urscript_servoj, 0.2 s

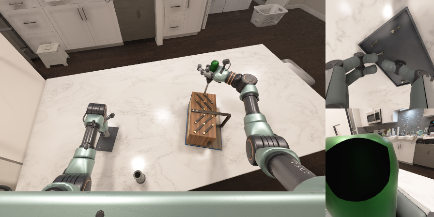R joints 33 16 57 101 -64 3, 707 -183 305, 56 83 -3, 83 -56 -2, 0, tips 0 7 136, 12 -31 60, -12 -31 61. L joints 10 8 80 -5 -90 44, 470 347 19, -1 22 -98, -70 -70 -15, 6, tips 0 12 130, 12 -11 131, -12 -11 131. Torso joints 796. Base. Head 0 56. Camera 124 0 785, 56 0 -83, 0 -100 0
servoj([0.5687, 0.2710, 0.9922, 1.7595, -1.1196, 0.0448]) # right
rq_move(255) # right
set_thumb([0.000, 0.007, 0.136]) # right
set_index([0.012, -0.031, 0.060]) # right
set_middle([-0.012, -0.031, 0.061]) # right
servoj([0.1729, 0.1429, 1.3967, -0.0830, -1.5724, 0.7712]) # left
rq_move(243) # left
set_thumb([0.000, 0.012, 0.130]) # left
set_index([0.012, -0.011, 0.131]) # left
set_middle([-0.012, -0.011, 0.131]) # left
set_torso([0.796])
set_base([0.000, 0.000, 0.0000])
set_head([0.0010, 0.9769])

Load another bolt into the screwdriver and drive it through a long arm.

servoj([0.5680, 0.2689, 0.9753, 1.7700, -1.1215, 0.0247]) # right
set_thumb([0.000, 0.016, 0.131]) # right
set_index([0.010, 0.011, 0.021]) # right
set_middle([-0.010, 0.011, 0.020]) # right
servoj([0.1751, 0.1420, 1.3947, -0.0842, -1.5729, 0.7706]) # left
set_index([0.012, -0.012, 0.131]) # left
set_middle([-0.012, -0.012, 0.131]) # left
set_base([0.000, 0.000, -0.0002])
set_head([0.0010, 0.9786])
